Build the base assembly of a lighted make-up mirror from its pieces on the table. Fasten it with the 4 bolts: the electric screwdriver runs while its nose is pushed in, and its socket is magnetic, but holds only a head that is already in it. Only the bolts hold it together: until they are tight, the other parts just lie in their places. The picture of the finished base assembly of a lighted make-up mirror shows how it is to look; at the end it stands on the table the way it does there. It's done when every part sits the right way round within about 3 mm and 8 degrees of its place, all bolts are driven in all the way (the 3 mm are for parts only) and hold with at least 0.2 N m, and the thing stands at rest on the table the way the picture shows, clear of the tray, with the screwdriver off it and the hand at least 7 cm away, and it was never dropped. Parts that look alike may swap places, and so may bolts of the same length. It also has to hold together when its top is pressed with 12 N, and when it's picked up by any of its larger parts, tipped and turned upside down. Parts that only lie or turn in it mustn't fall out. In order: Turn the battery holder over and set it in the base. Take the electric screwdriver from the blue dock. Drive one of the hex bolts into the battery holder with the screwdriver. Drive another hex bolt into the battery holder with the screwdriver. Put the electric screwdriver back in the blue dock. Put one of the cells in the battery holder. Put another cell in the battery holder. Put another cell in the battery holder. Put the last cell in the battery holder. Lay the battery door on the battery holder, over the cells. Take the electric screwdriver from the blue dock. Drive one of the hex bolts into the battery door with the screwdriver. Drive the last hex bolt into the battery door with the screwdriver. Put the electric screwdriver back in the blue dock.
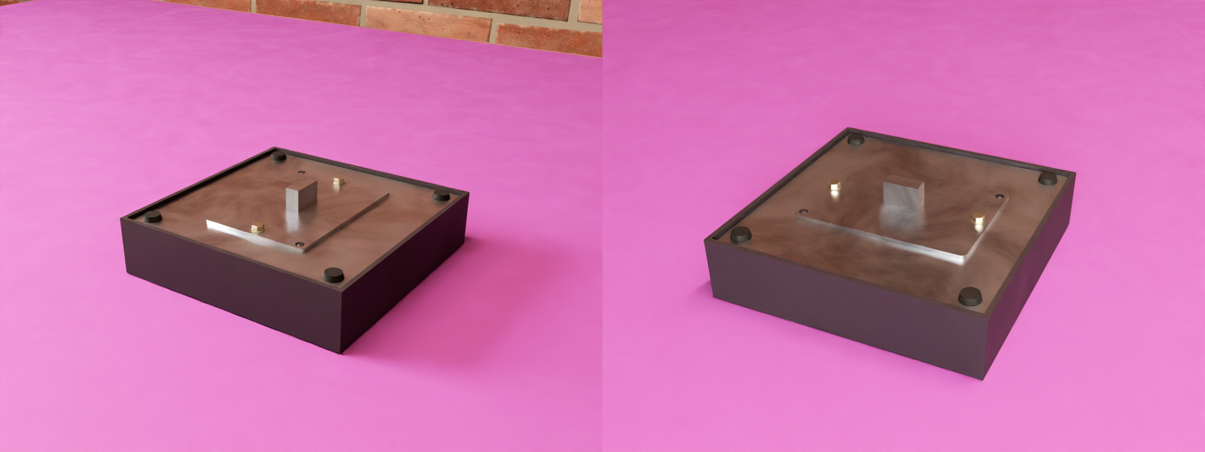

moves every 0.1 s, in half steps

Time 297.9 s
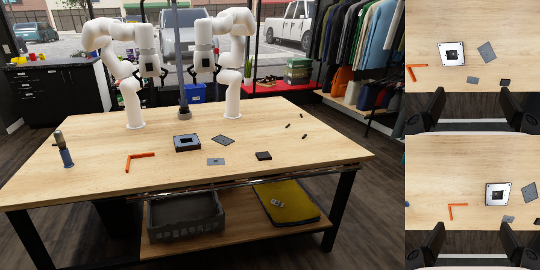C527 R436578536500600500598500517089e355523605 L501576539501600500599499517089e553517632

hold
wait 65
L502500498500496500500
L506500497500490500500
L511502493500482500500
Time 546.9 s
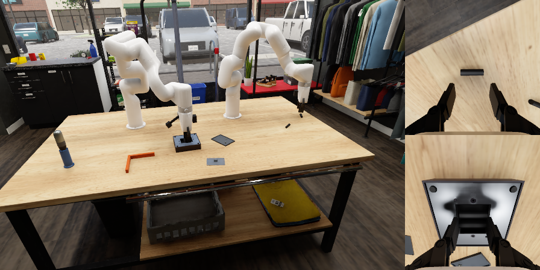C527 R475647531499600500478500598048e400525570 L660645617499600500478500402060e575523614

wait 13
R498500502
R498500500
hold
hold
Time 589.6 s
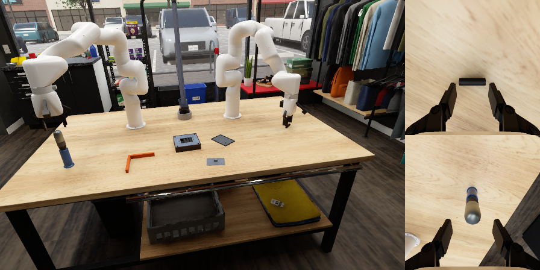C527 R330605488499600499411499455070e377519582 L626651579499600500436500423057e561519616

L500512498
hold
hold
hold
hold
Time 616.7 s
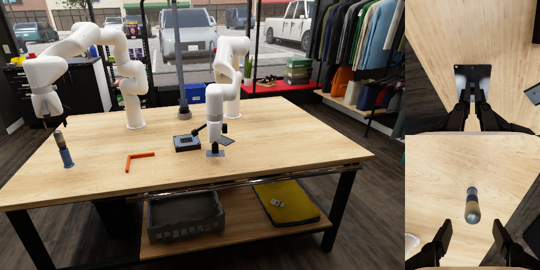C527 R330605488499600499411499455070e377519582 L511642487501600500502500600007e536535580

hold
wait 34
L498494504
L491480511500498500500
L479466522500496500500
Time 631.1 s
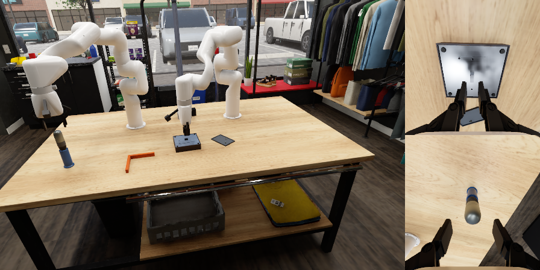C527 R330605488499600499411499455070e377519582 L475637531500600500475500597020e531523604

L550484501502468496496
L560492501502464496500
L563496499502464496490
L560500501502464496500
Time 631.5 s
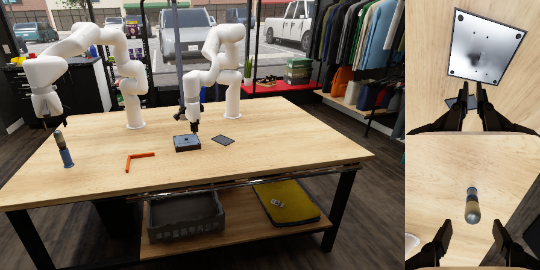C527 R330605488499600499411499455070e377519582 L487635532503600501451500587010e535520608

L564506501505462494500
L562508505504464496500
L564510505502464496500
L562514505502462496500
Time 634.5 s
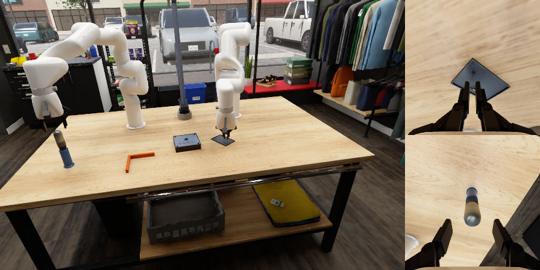C527 R330608488499600499411499455070e377519581 L528647535502599514401500516010e541520606

R500540500
R500536498500500500486
R500536500
R502540500500500500493
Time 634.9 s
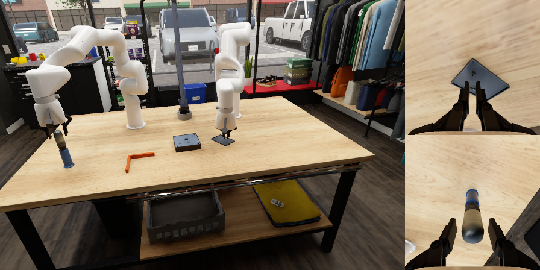C527 R330616488500600500411500455055e376520578 L528647535502599514401500516010e541520606

R502536500
R502530502
R502516502
hold
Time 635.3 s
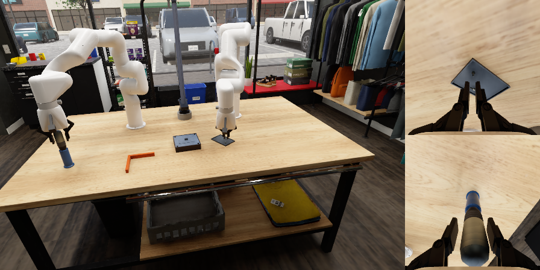C527 R331622489500600500411500455052e376521577 L528647535502599514401500516010e541520606

R500498498
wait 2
R500500500500500500460
R500500500500500500460
R500500500500500500460
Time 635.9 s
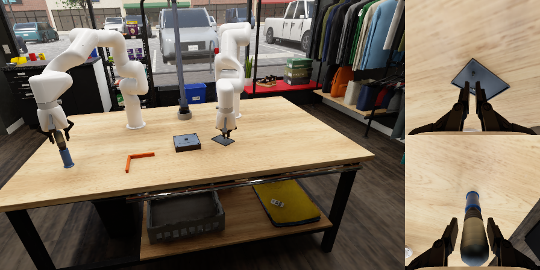C527 R331621488499600499411499455051e376521577 L528647535502599514401500516010e541520606

hold
R500500500500500500460
R500500500500500500464
hold
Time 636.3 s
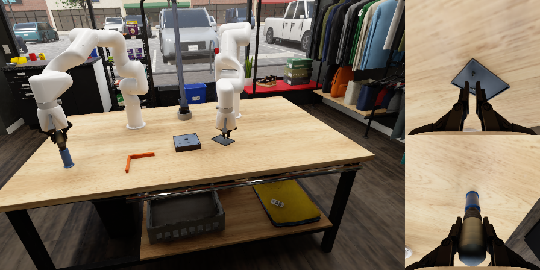C527 R331621488499600499411499455036e376521577 L528647535502599514401500516010e541520606

hold
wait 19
L500504502
L498508504
L497512506500502500500
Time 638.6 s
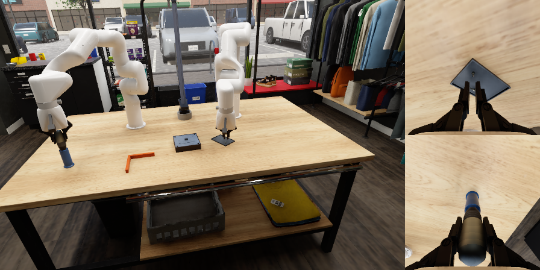C527 R331621488499600499411499455036e376521577 L528648535502599515401500515010e541520606

L498510502
L500510500500502500500
L500510500
L500510500
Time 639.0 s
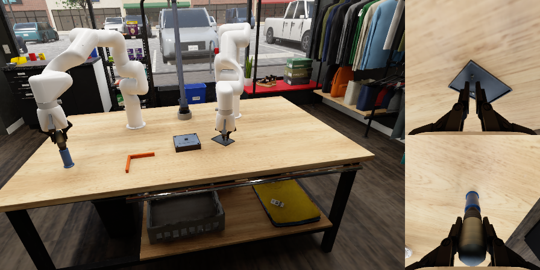C527 R331621488499600499411499455036e376521577 L527650535502599514401500517010e541521605

L502510500
L500510500
L500512500
L498512500500502500500
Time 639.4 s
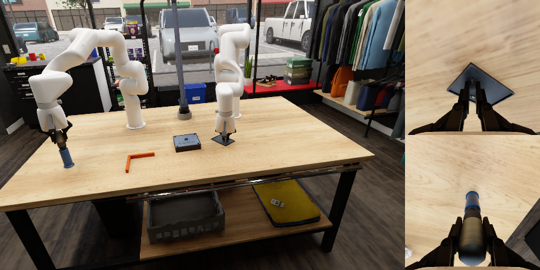C527 R331621488499600499411499455036e376521577 L527653535502599514401500517010e540521603

L500508500
L500500500
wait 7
L500500500500500500495
L500502500500500500495
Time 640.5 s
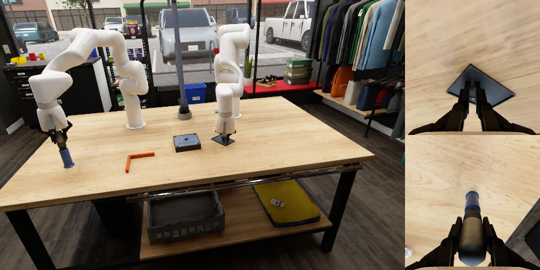C527 R331621488499600499411499455036e376521577 L527653535503599514402500518010e540522602

L500504500500500500495
L500504500500500500493
L500498500
hold
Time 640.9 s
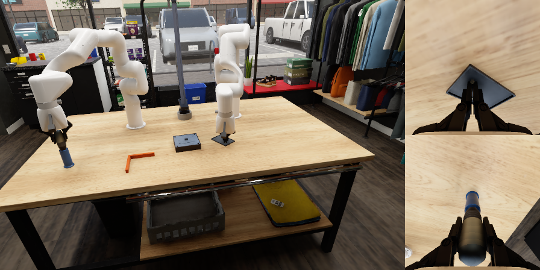C527 R331621488499600499411499455036e376521577 L527653535503599514402500518002e540522602

L500504500
hold
hold
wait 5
L502496502
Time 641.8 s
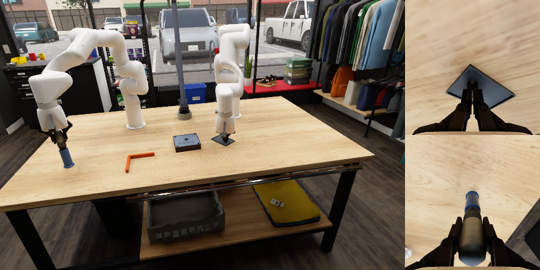C527 R331621488499600499411499455036e376521577 L527654535502599514402500518002e540522602

L502486504
L502480502
L500480498
hold
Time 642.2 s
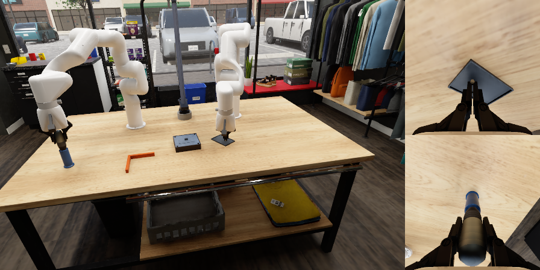C527 R331621488499600499411499455036e376521577 L528650536503599514402500518002e541521605

hold
L500500502
hold
hold
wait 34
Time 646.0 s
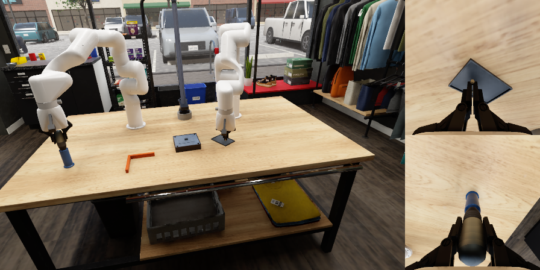C527 R331621488499600499411499455036e376521577 L527650535503599514402500518002e541520605

R500486500 L500498500496502502500
R500466500 L498498498492508503500
R500438500 L498496498485516506500
R498418500 L498494500479522508500
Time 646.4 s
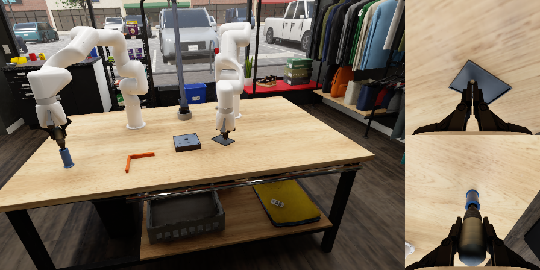C527 R331615489499600499411499455036e377520579 L527649535501600508403499524002e542520608

R498408500 L498494498475524509500
R498408500 L496494498475526511500
R504412498500498500500 L496494500474528513500
R510418501500496500500 L494492499474528513500
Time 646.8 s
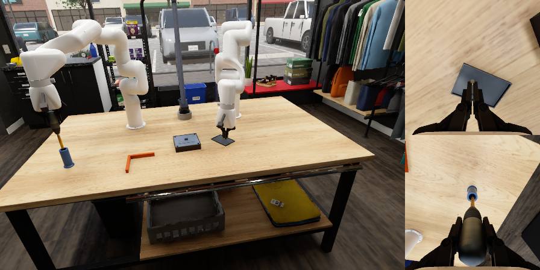C527 R331596489499600499411499455036e378519584 L526648535492599490410497543002e545518615

R531438507500488500500 L496494502475526511500
R557460516500480500500 L496492500477524512500
R580482521502472500500 L496494502478524514500
R584494521502470500500 L494496499480524514500
